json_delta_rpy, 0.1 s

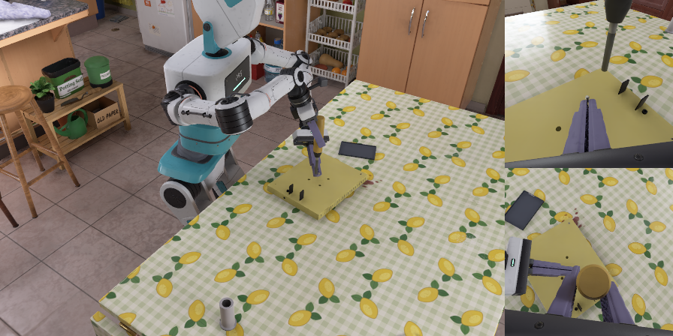R 458 -37 258, 36 18 -91, 46 -89 0, 31. L 445 16 76, 42 -70 -58, -77 -62 18, 2. Base. Camera 769 -1335 1153, -32 73 -61, 92 39 -2

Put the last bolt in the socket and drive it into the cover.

{"right": {"grip": 0.00}, "left": {"position": {"x": -1.2, "y": -13.1, "z": 4.4}, "rotation": {"roll": 0.3, "pitch": -3.4, "yaw": -1.4}, "grip": 0.00}}
